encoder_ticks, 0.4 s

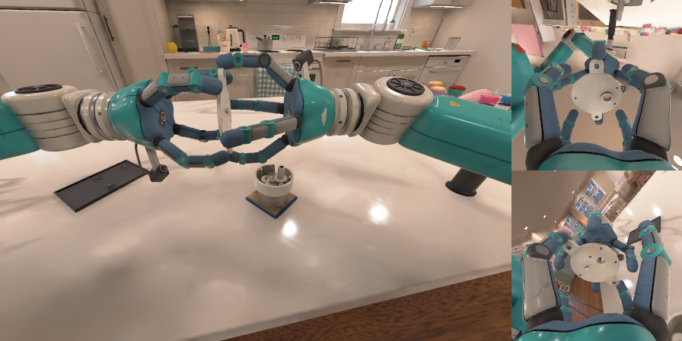R joints 33 35 -43 104 -56 37 -70, 402 5 180, 0 100 0, -8 0 -100, 100, tips 0 -58 124, 75 0 122, 0 55 123, -84 0 118. L joints 39 42 -51 100 -34 41 49, 400 16 181, -10 -99 2, 65 -8 -75, 93, tips 0 53 123, 53 0 123, 0 -53 123, -54 0 123. Torso joints 410. Base. Head -5 35. Camera 165 -7 259, 82 -7 -57, -8 -100 0
2418,2445,1562,3234,1414,2474,1256,100,0,-58,124,75,0,122,0,55,123,-84,0,118,2496,2523,1469,3187,1658,2518,2600,93,0,53,123,53,0,123,0,-53,123,-54,0,123,410,0,0,2048,1993,2447

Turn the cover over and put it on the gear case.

2418,2445,1562,3234,1414,2474,1256,85,0,-51,124,75,0,122,0,43,123,-84,0,118,2496,2524,1469,3187,1658,2518,2600,81,0,48,123,44,0,123,0,-45,123,-45,0,123,410,0,0,2048,1994,2447
